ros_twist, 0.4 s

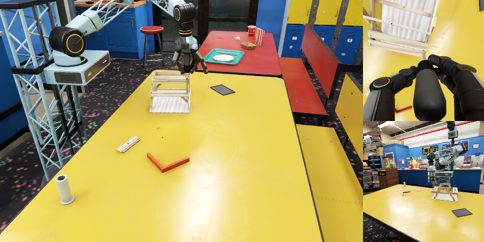R 657 43 249, 3 3 -100, 96 27 3, 25, tips 0 -22 175, 30 17 178, 0 27 178, -30 95 176. Base. Camera 826 -1326 729, -12 86 -49, 99 14 -1

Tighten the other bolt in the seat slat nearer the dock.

twist: {linear: {x: 0.000, y: -0.001, z: -0.009}, angular: {x: 0.00, y: 0.00, z: 0.00}}
gripper: {position: 0.011}
thumb: {thumb_x: 0.000, thumb_y: 0.000, thumb_z: 0.000}
index: {index_x: 0.000, index_y: 0.000, index_z: 0.000}
middle: {middle_x: 0.000, middle_y: 0.000, middle_z: 0.000}
ring: {ring_x: 0.000, ring_y: 0.000, ring_z: 0.000}
cmd_vel: {linear: {x: 0.000, y: 0.000}, angular: {z: 0.000}}
